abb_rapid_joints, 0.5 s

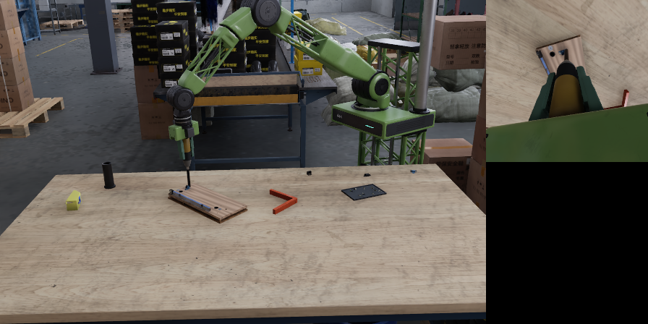R joints 2 54 81 3 46 -108, 996 -21 155, -2 4 -100, -97 -24 1, 34. Torso joints 700. Base. Camera 1691 1681 845, -45 -81 -37, -87 50 -3
MoveAbsJ [1.9,53.7,81.4,3.3,45.7,-107.6], vmax, fine, tool0;
g_MoveTo 33.7;
Set_torso [699.7];
Set_base [0.0,0.0,0.0];

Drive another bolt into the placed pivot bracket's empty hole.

MoveAbsJ [1.7,53.8,81.3,3.2,45.6,-107.4], vmax, fine, tool0;
g_MoveTo 23.1;
Set_base [-0.1,0.0,0.0];
